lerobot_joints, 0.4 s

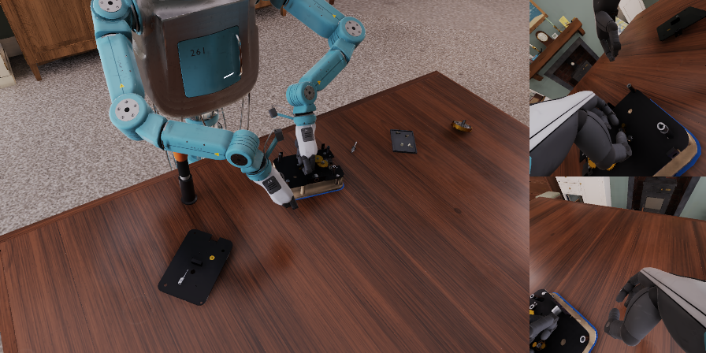R joints 69 18 -70 66 68 -59 62, 579 -14 868, -33 55 -77, 91 -4 -42, 7, tips 18 31 107, 18 62 108, 7 44 74. L joints 64 38 -88 108 26 -61 65, 484 109 815, 0 0 -100, -95 30 0, 8, tips 18 -31 107, 18 -63 108, 6 -43 74. Torso joints 309. Base. Camera 1174 -472 1698, -59 38 -72, 54 84 0
{"right_j1.pos": 68.9, "right_j2.pos": 17.6, "right_j3.pos": -69.9, "right_j4.pos": 66.4, "right_j5.pos": 68.5, "right_j6.pos": -59.1, "right_j7.pos": 62.1, "right_grip.pos": 7, "right_thumb_x.pos": 17.6, "right_thumb_y.pos": 31.2, "right_thumb_z.pos": 106.7, "right_index_x.pos": 18.0, "right_index_y.pos": 62.4, "right_index_z.pos": 108.1, "right_middle_x.pos": 6.5, "right_middle_y.pos": 43.5, "right_middle_z.pos": 74.3, "left_j1.pos": 63.7, "left_j2.pos": 38.3, "left_j3.pos": -87.5, "left_j4.pos": 107.6, "left_j5.pos": 25.6, "left_j6.pos": -61.4, "left_j7.pos": 65.3, "left_grip.pos": 8, "left_thumb_x.pos": 17.9, "left_thumb_y.pos": -30.7, "left_thumb_z.pos": 106.8, "left_index_x.pos": 17.7, "left_index_y.pos": -63.4, "left_index_z.pos": 107.9, "left_middle_x.pos": 6.4, "left_middle_y.pos": -43.4, "left_middle_z.pos": 73.9, "t1.pos": 308.9, "forward.pos": 0.0, "left.pos": 0.0, "turn_left.pos": 0.0}

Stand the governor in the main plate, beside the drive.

{"right_j1.pos": 68.9, "right_j2.pos": 17.6, "right_j3.pos": -69.9, "right_j4.pos": 66.4, "right_j5.pos": 68.4, "right_j6.pos": -59.0, "right_j7.pos": 62.1, "right_grip.pos": 7, "right_thumb_x.pos": 17.5, "right_thumb_y.pos": 31.2, "right_thumb_z.pos": 106.7, "right_index_x.pos": 18.0, "right_index_y.pos": 62.4, "right_index_z.pos": 108.0, "right_middle_x.pos": 6.5, "right_middle_y.pos": 43.6, "right_middle_z.pos": 74.5, "left_j1.pos": 51.1, "left_j2.pos": 36.4, "left_j3.pos": -71.8, "left_j4.pos": 107.5, "left_j5.pos": 23.2, "left_j6.pos": -65.8, "left_j7.pos": 54.4, "left_grip.pos": 8, "left_thumb_x.pos": 17.9, "left_thumb_y.pos": -30.5, "left_thumb_z.pos": 106.9, "left_index_x.pos": 17.6, "left_index_y.pos": -63.5, "left_index_z.pos": 107.8, "left_middle_x.pos": 6.3, "left_middle_y.pos": -43.4, "left_middle_z.pos": 73.5, "t1.pos": 309.7, "forward.pos": 0.0, "left.pos": 0.0, "turn_left.pos": 0.0}
